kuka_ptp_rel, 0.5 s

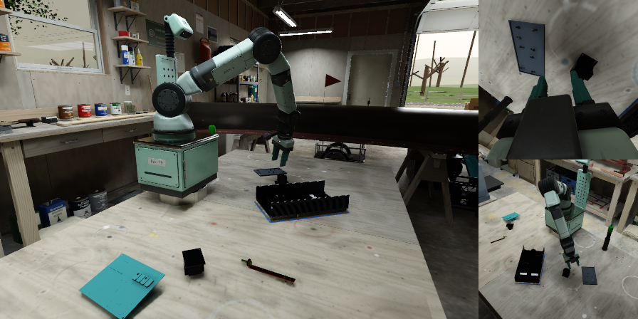R joints -23 55 30 104 -18 28 0, 293 352 95, -21 19 -96, 82 -50 -28, 48. Camera 613 -800 418, -40 88 -26, 91 42 1

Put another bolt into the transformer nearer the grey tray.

PTP_REL {A1 2.60, A2 4.61, A3 3.11, A4 -1.96, A5 10.50, A6 -0.70, A7 15.40}
GRIP(38.2)
